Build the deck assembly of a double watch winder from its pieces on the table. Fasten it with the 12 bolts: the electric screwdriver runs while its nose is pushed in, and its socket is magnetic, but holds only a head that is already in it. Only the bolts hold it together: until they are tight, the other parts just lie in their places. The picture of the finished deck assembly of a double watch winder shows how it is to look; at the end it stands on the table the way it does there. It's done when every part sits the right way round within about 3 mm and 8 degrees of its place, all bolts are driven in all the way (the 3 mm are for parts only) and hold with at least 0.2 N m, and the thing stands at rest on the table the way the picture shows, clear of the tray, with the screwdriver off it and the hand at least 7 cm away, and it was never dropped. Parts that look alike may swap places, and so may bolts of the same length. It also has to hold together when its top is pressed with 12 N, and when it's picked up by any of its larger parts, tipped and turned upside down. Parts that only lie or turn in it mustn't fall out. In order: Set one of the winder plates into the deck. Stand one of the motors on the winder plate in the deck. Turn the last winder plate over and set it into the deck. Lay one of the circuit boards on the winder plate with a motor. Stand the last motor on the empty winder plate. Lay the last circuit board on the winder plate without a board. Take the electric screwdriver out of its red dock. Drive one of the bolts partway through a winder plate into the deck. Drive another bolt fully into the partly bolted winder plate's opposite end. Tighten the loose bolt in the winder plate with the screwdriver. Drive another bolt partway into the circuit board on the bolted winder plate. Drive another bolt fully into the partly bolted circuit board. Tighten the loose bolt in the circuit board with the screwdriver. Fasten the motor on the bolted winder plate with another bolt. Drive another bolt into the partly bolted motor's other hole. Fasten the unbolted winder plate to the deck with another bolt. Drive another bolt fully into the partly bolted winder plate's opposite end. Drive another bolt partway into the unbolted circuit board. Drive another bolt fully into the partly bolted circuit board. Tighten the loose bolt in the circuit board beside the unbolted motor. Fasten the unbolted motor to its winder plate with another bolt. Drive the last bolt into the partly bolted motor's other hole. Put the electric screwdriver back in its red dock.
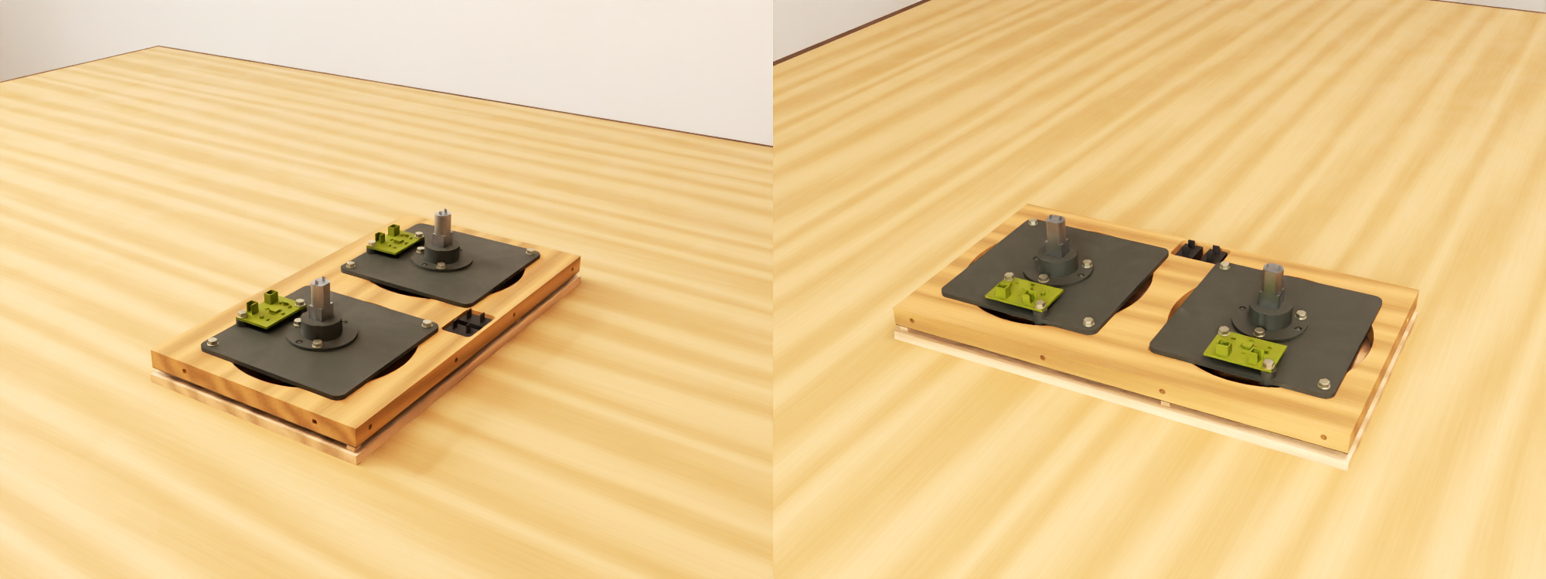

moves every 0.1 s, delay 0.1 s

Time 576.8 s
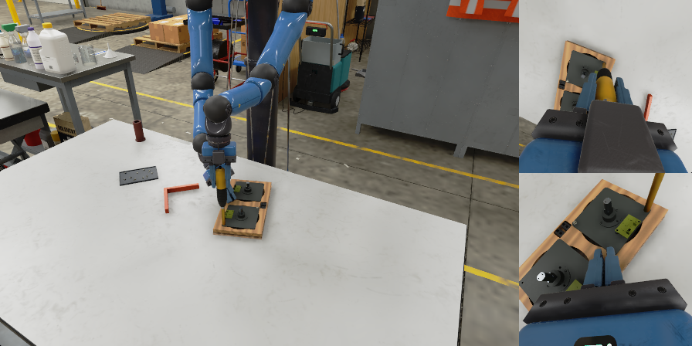C534 R478691488546566441422500438008e442623596 L473653459500599483400500496031e505598542

L500501500
L500500499
L500500499
hold
hold
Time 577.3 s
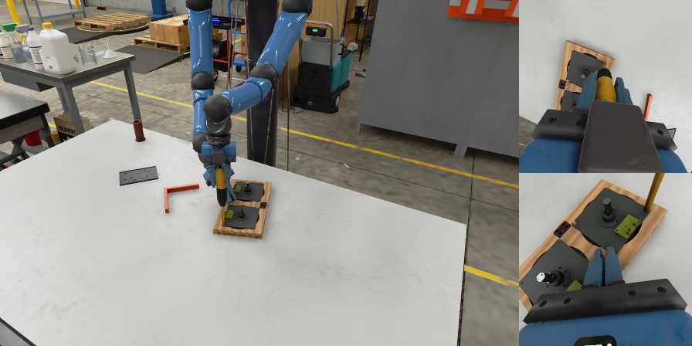C534 R478691488546566441422500438008e442623596 L473653459500599483400500496031e505598542

hold
hold
hold
hold
hold
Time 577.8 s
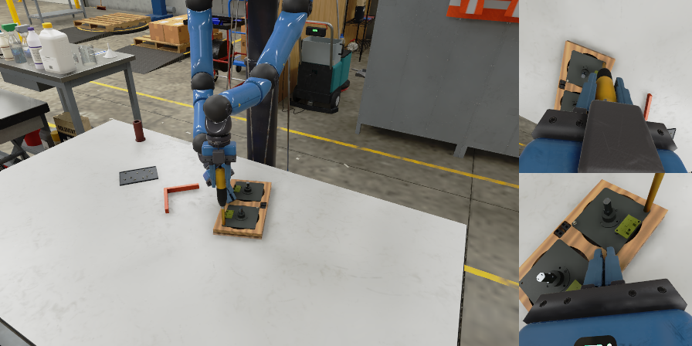C534 R478691488546566441422500438007e442623596 L473653459500599483400500496031e505598542

hold
hold
hold
hold
hold
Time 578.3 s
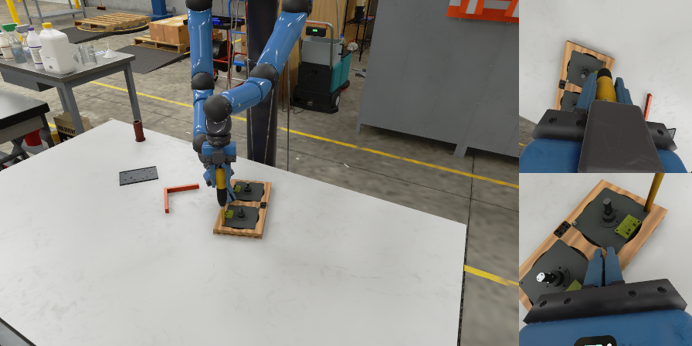C534 R478691488546566441422500438007e442623596 L473653459500599483400500496031e505598542

hold
hold
hold
hold
hold
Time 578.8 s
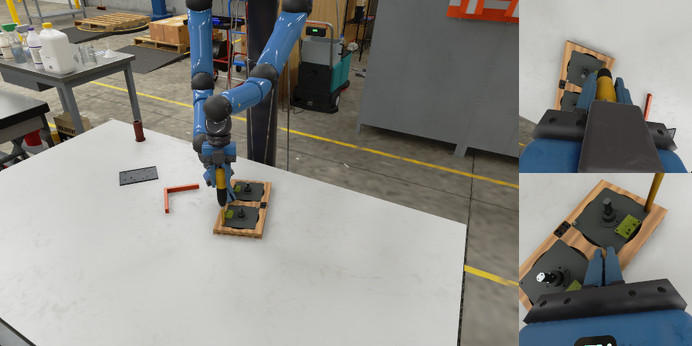C534 R478691488546566441422500438007e442623596 L473653459500599483400500496031e505598542

hold
hold
hold
hold
hold
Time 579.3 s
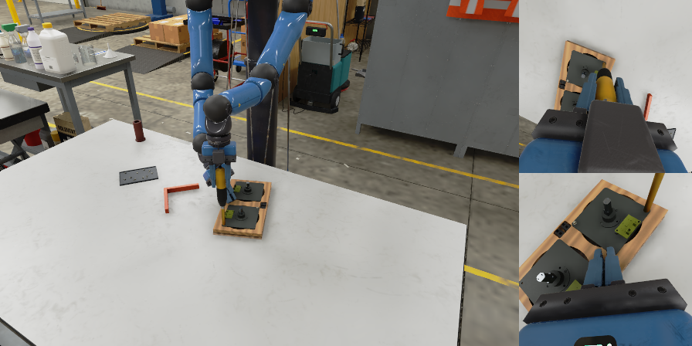C534 R478691488546566441422500438007e442623596 L473653459500599483400500496031e505598542

hold
hold
hold
hold
hold
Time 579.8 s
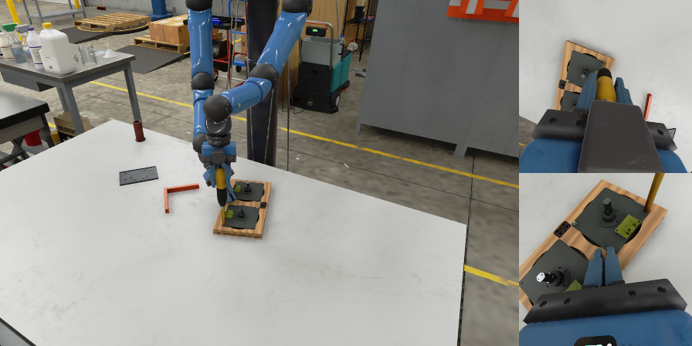C534 R478691488546566441422500438007e442623596 L473653459500599483400500496031e505598542

hold
hold
hold
hold
hold
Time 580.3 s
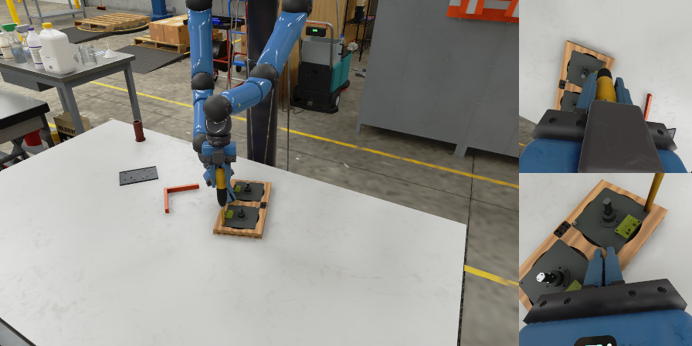C534 R478691488546566441422500438007e442623596 L473653459500599483400500496031e505598542

hold
hold
hold
L500495500
L500488500
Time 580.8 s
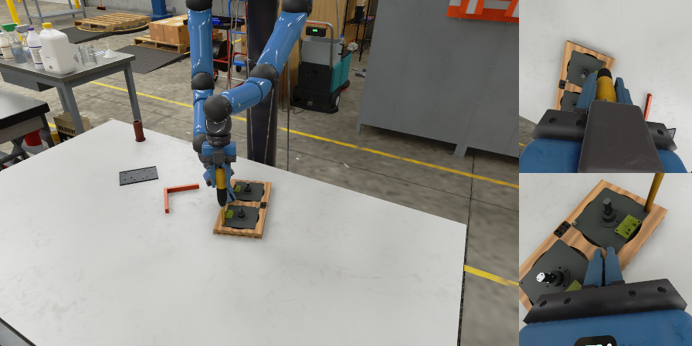C534 R478691488546566441422500438007e442623596 L473653459500599483400500496031e505598542

L500477500
L500470501
L505469505500499500500
L513473510500498500500
R500498501 L526484517500496500500
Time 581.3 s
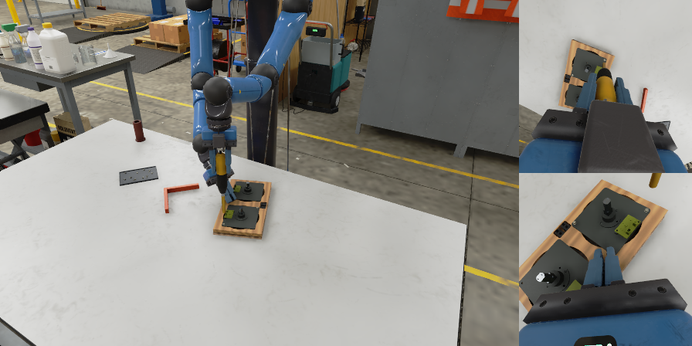C534 R478691488547566441422500438007e442623596 L475638461500599483400499495031e506600543

R500490501 L536494524500495500500
R508486499500499501500 L540499529500495500500
R516489499500498500500 L539499532499495500500
R517493499499497500500 L534501532495496501500
R514499499 L528504530492497502500
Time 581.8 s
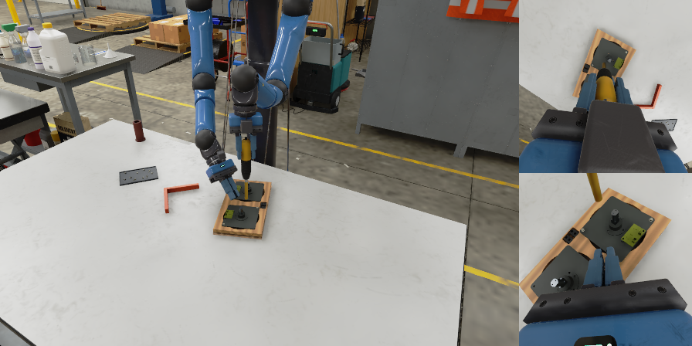C534 R482686487547567443423500436007e443623597 L494637475501598481401498487031e515614552

R508501499500499500500 L519509521
L511512508502498499500
L504512498506498498500
L500510493506499498500
L499508494505500499500
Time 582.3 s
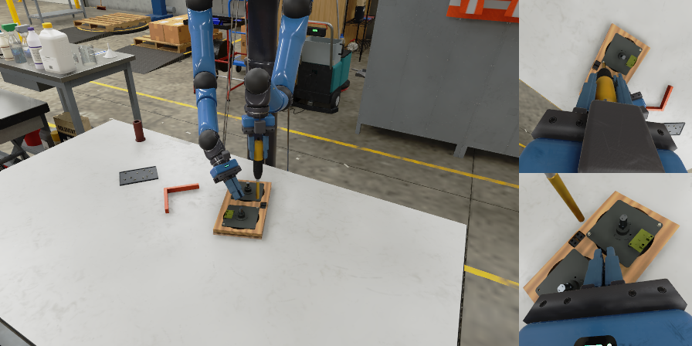C534 R485687487548567443424500435007e445622595 L501643480502598481401499483031e520622559

L499506497
L500504500
L500504501500500500500
L500504501
L499503500
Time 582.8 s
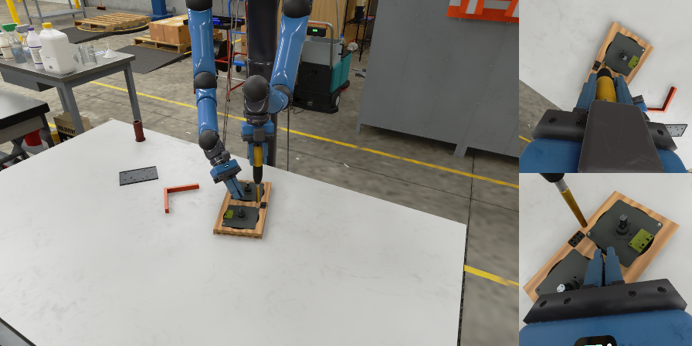C534 R485687487548567443424500435007e445622595 L501646479503599484401500483031e520622559

L500502500
L500501501
hold
hold
hold
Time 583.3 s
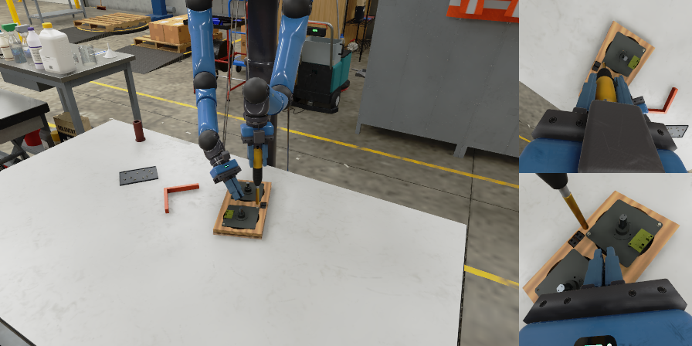C534 R485687487548567443424500435007e445622595 L500647479503599484401500483031e520622559

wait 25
R500500501
R500505501 L500501501
R500510501 L500505502
R500509500 L500507501
R500507500 L500506501
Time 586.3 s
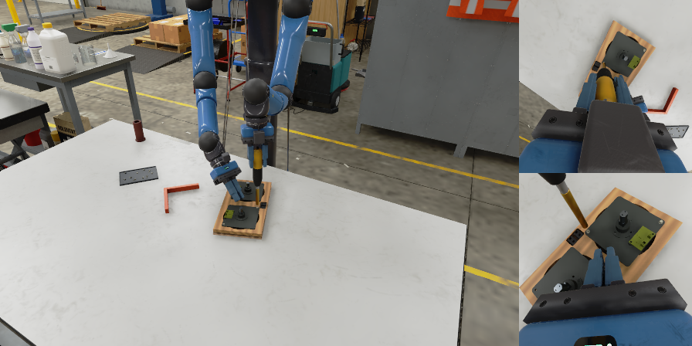C534 R485690487548567443424500435007e445620594 L500649479503599484401500483031e520623560

R501505500 L501504501
R501504500 L500503501
R500505502 L500502501
R500505502 L500502500
L499501498
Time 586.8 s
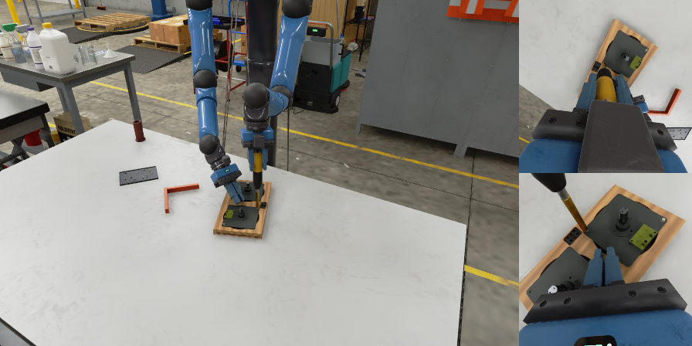C534 R485691487548566443424499435007e445619592 L501652480503599484401500483031e520624561

L499501497
L500501498
L502501499
L502501501
L502501502
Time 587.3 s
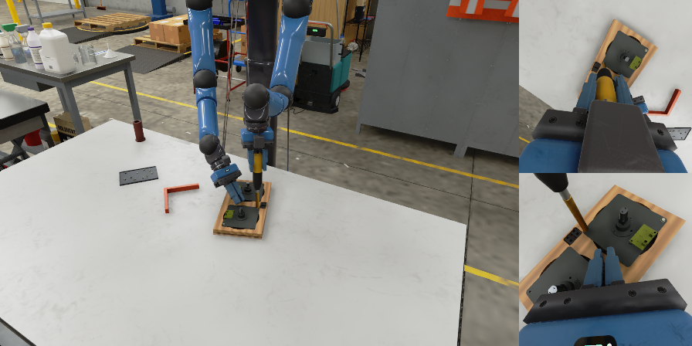C534 R485691487549566443424499435007e445619592 L501652479502599484401499483031e521624561

L500501502
L498501501
L497501499
L498501498
L500501498
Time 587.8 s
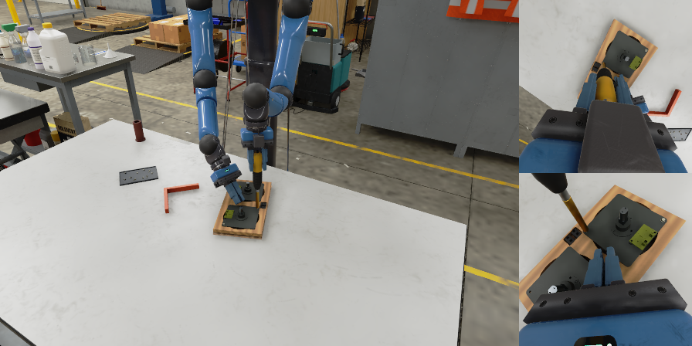C534 R485691487548566443424499435007e445619592 L500652480503598483401500483031e520624561

hold
L501501499
hold
hold
hold
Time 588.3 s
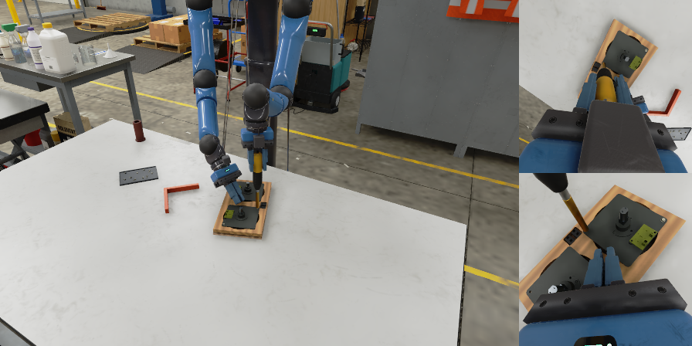C534 R485691487548566443424499435007e445619592 L500652480502599484401500483031e520624561

hold
hold
hold
hold
L500502499
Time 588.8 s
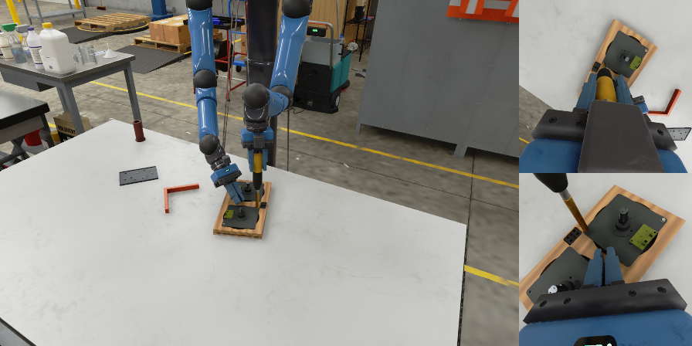C534 R485691487548566443424499435007e445619592 L500652480503599484401500483031e520624561

L500503500
L500504500
L500505500
L500506500
hold
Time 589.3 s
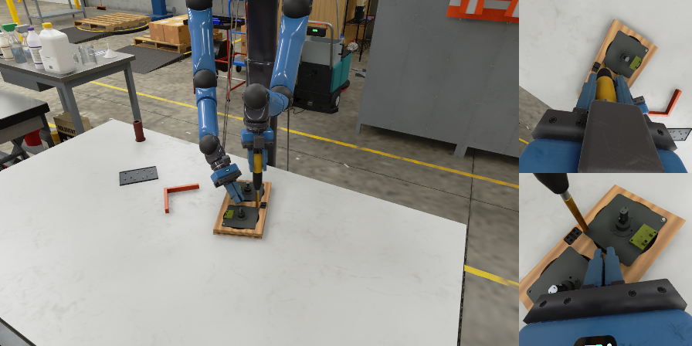C534 R485691487548566443424499435007e445619592 L500653480502599483401500483031e521624561

hold
hold
L500504500
hold
hold
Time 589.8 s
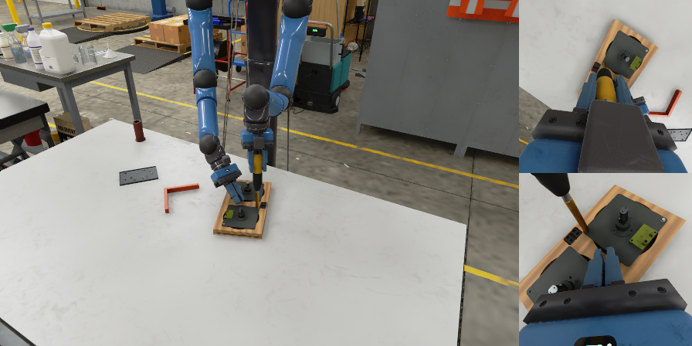C534 R485691487548566443424499435008e445619592 L500653480503598483401500483031e521624561

hold
L500504500
hold
L500505499
hold
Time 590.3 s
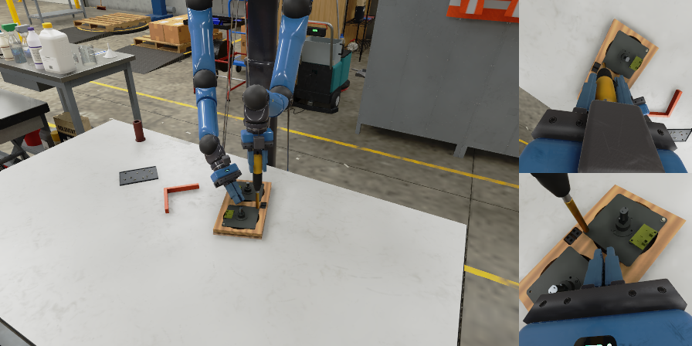C534 R485691487548566443424499435008e445619592 L500653480503598483401500483031e521624561

L500504500
hold
hold
hold
hold
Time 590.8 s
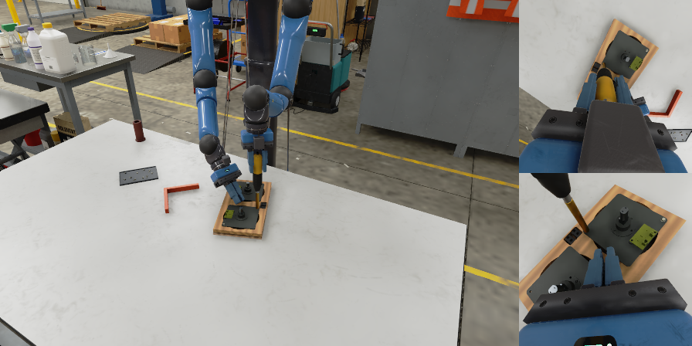C534 R485691487548566443424499435008e445619592 L500653480503598483401500483031e521624561

hold
hold
hold
L500504500
hold
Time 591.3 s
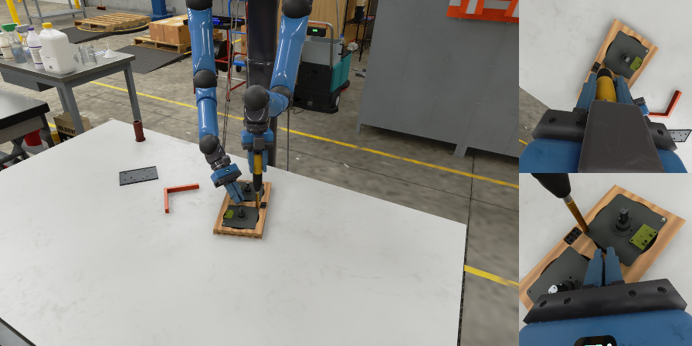C534 R485691487548566443424499435008e445619592 L500653480503598483402500482031e521624561

hold
hold
hold
hold
hold
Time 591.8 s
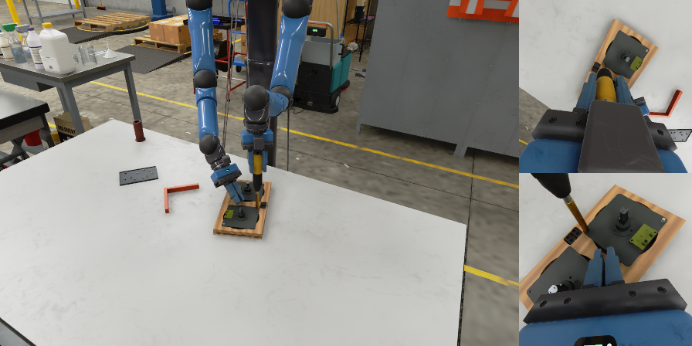C534 R485691487548566443424499435008e445619592 L500653480503598483401500483031e521624561

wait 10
L500502500
L500500500
L500500500
L500500499
L500500499
hold
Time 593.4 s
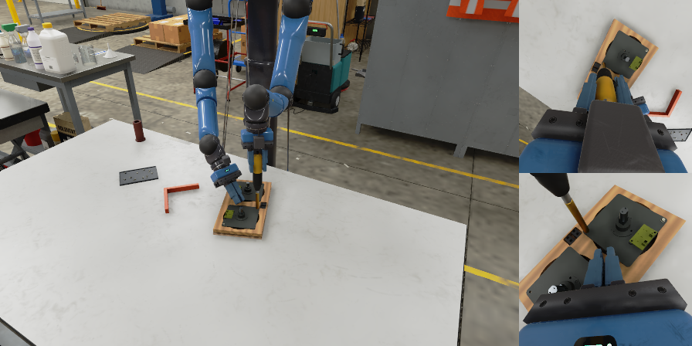C534 R485691487549566443424499435008e445619592 L500653480503599483401500483031e521624561

hold
hold
hold
hold
hold
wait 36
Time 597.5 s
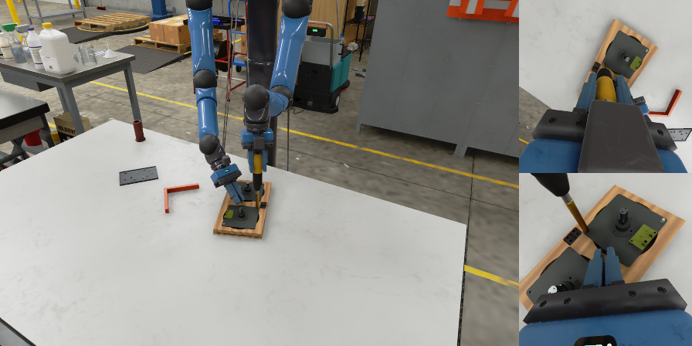C534 R485691487549566443424499435007e445619592 L500653480503599483401500483031e521624561

hold
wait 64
L500496500
L500490501500500500500
L501480504498500501500
L502472508494500501500
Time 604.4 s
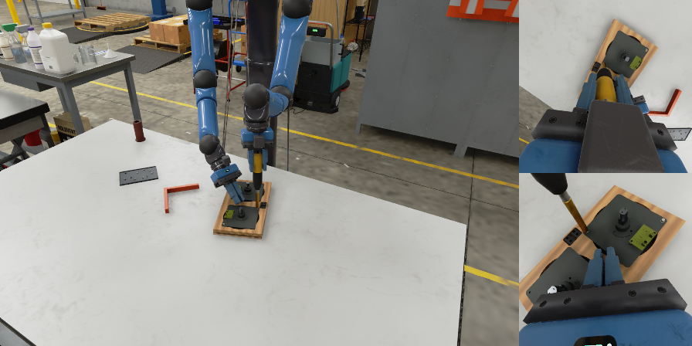C534 R485691486549566443424499435008e445619592 L500650480502599483401499483031e521624561

L503473510493501501500
L502479509494501502500
R499498503501499501500 L501487505496500501500
R497487504 L500494501
R485483506501499504500 L499498500500500500500
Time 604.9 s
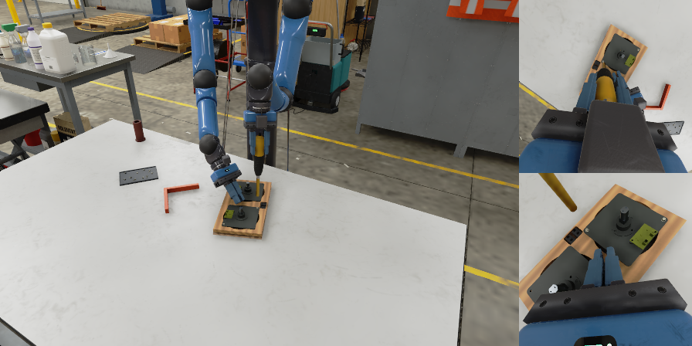C534 R485691487549567443424499434007e445620593 L502639484500596473401495484031e521626564

R467491514502497509500
R456498519502496511500
R453501519502495511500
R453503518503495511500
R453504519504496511500
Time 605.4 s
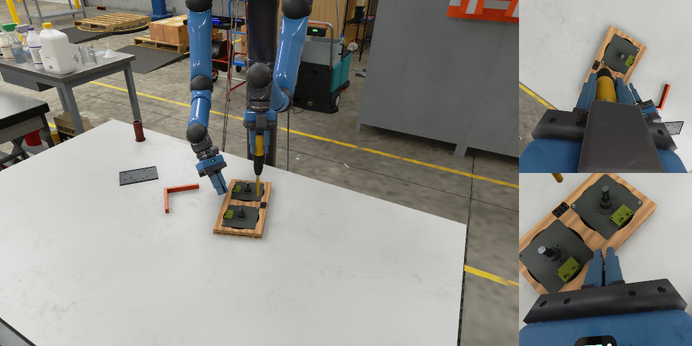C534 R467686494541575448429490430007e439628604 L501639484500596473401495484031e521626564

R452504520505496511500
R452503520505496511500
R453503520505496511500 L500499501
R454504521506496511500
R454504520507497511500
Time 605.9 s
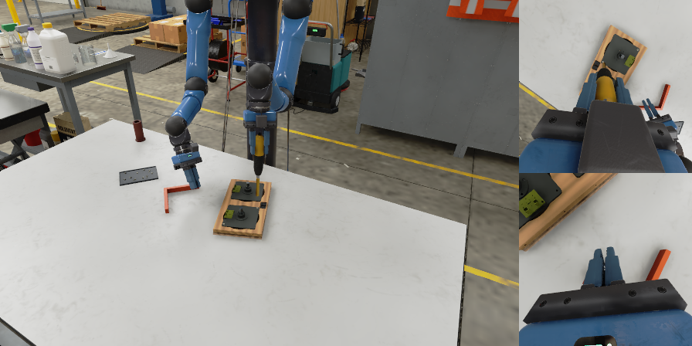C534 R441688505528586457438482424007e432632610 L501639484500596473401495484031e521626564

R454503519507497510500
R453502519507497509500
R452501519508498509500
R452501520509498509500
R452502521509498509500
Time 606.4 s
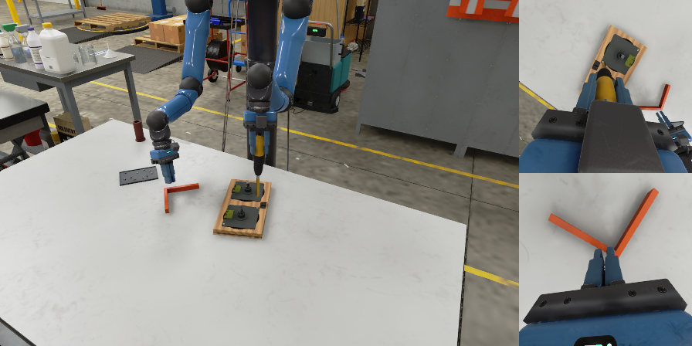C534 R412690517511595472446483418007e425631611 L501639484500596473401495484031e521626564

R452502520509499508500
R452502520510499507500
R453502520510499507500
R454501520510499506500
R455500520511500506500
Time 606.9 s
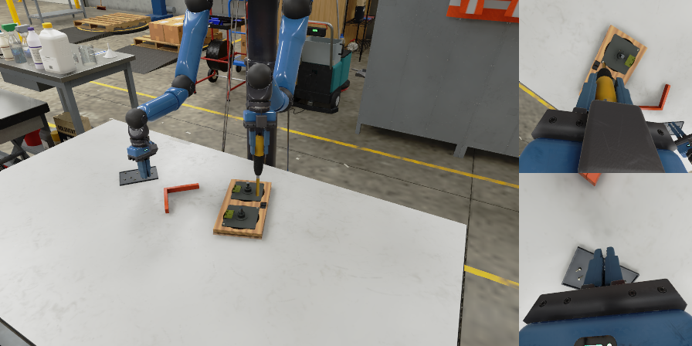C534 R386691528498599490450491414007e416628607 L501639484500596473401495484031e521626564

R456499520510500506500
R466501517508500504500
R479506511505500502500
R490506505503500502500
hold
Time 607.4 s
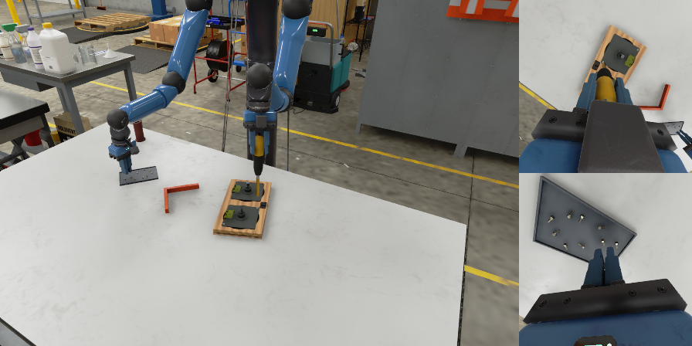C534 R368693536492600504450500413007e410624604 L501639484500596473401496484031e521626564

hold
hold
R500500501
hold
hold
hold
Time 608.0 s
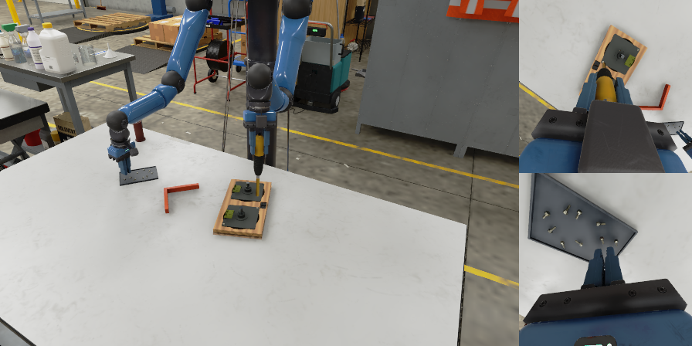C534 R367693536491599505450500413007e410623603 L501639484500596473401495484031e521626564

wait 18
R501502500
R502505500
R501507500
R501507501
R501505501
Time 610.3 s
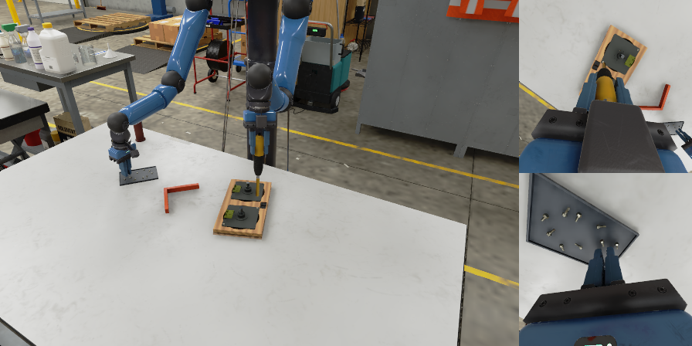C534 R368696536491599505450500413007e410623603 L501639484500596473401495484031e521626564

R501504501
R500503501
R500502500
R500502500
hold
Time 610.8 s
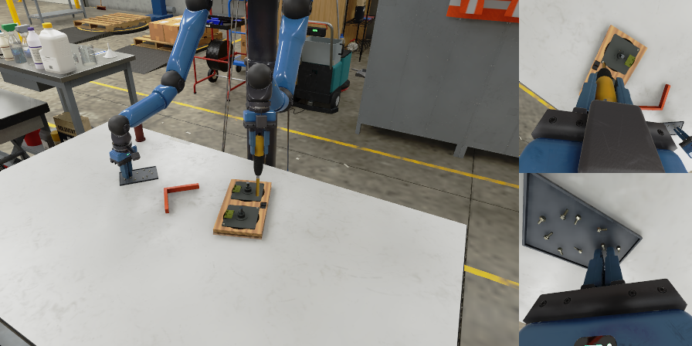C534 R368698536491599505450500413007e410623602 L501639484500596473401495484031e521626564

hold
R500501501499500500493
hold
hold
hold
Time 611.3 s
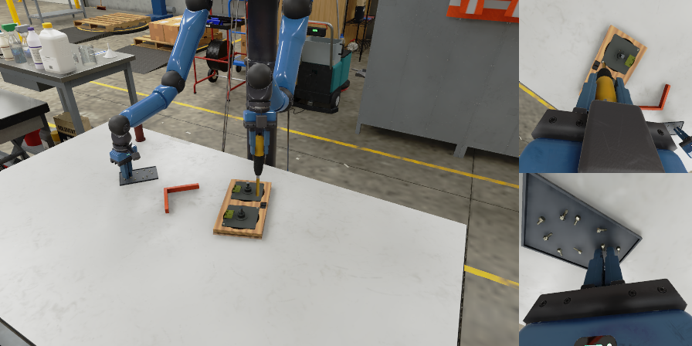C534 R368698536491599504450499413007e410623603 L501639484500596473401495484031e521626564

hold
hold
hold
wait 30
R500498500 L498499503500500501500
R503489500500500498500 L489500512499501504500
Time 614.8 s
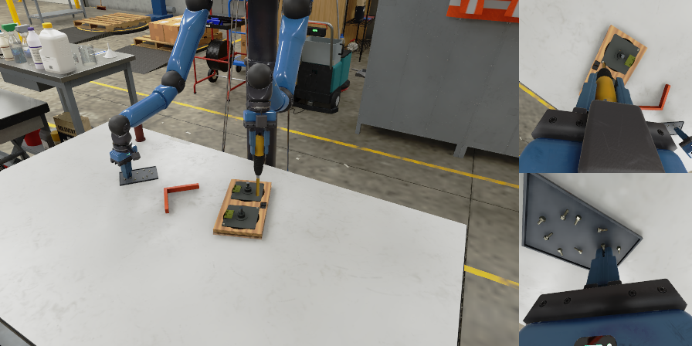C534 R368698537491599504450499413002e410623603 L501639484500596473401495484031e521626564

R509480500500498495500 L478502523498503507500
R523484502499494489500 L470502532498504509500
R536494503498490482500 L464502536500504510500
R542499502498488478500 L461501535503504509500
R543500500497488477500 L459501533504504509500
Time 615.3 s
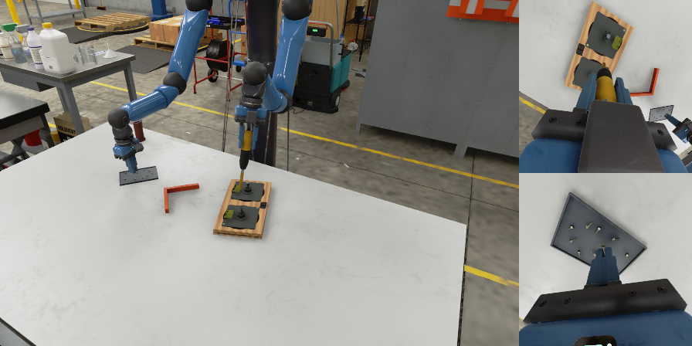C534 R378692537506600503458505409002e411625605 L489641497486595472402482489031e521632574

R544499500495489477500 L459501533504505510500
R544497501494489477500 L460500533503505510500
R544495502493488478500 L461500534502504510500
R544495502492489478500 L461501535502504511500
R542496502492490479500 L461501536501505511500
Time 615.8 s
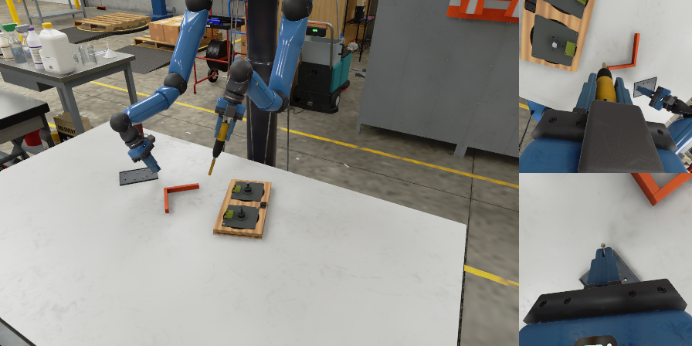C534 R401691537546589500483509402002e412626607 L466642515467592479406466496031e518635583

R536498501492492481500 L462502534501504510500
R525503501494495487500 L467506528502503508500
R513507501497497493500 L473510520501503506500
R505505500 L480513511500502504500
L488513504
